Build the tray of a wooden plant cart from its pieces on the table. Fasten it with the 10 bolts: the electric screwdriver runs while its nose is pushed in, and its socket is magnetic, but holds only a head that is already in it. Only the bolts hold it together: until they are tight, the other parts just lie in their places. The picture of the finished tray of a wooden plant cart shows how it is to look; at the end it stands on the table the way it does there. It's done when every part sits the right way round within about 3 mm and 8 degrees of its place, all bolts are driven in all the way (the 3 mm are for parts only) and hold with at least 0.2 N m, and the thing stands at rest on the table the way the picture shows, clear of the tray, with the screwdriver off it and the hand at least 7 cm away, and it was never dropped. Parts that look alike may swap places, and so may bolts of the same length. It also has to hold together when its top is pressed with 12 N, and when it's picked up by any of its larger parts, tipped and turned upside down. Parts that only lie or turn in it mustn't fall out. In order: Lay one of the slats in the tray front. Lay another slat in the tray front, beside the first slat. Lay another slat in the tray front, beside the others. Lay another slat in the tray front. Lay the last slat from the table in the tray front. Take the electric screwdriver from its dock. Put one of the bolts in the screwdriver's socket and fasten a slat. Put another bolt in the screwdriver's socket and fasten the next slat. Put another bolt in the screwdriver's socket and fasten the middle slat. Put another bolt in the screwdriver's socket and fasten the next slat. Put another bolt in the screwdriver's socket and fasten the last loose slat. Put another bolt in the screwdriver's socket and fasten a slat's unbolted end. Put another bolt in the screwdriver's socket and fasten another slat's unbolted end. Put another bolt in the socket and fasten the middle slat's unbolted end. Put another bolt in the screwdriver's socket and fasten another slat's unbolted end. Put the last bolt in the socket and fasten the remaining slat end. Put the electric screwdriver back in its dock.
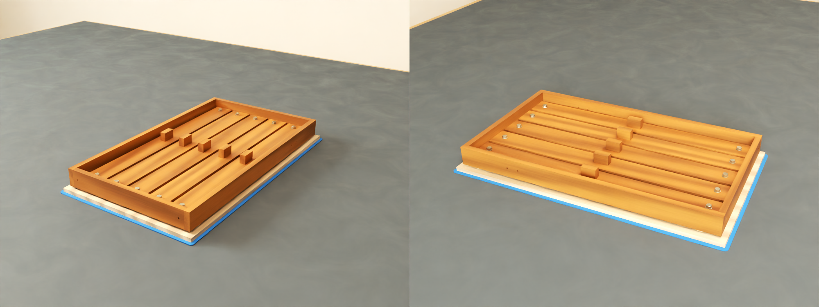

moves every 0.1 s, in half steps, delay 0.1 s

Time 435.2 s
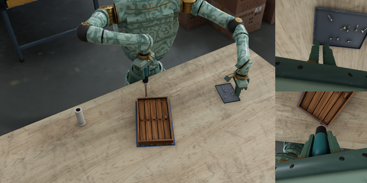C544 R491791582501600500434501425031e420728596 L617835585498600500492500600011e621769658

hold
hold
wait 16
R500504500 L497496503500504500500
R503516497 L496492505500512500500
R504522495 L492490507500526500500
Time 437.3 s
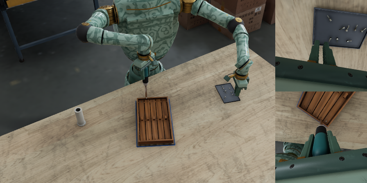C544 R491792582501600500434501425031e420728596 L616835586498600500495500600011e621769658

R503522497 L485490513500540500500
R502516501 L478492521500554500500
R499510502 L473496525500566500500
R498504504 L471502526500570500503
R499500502 L471506524500564500500
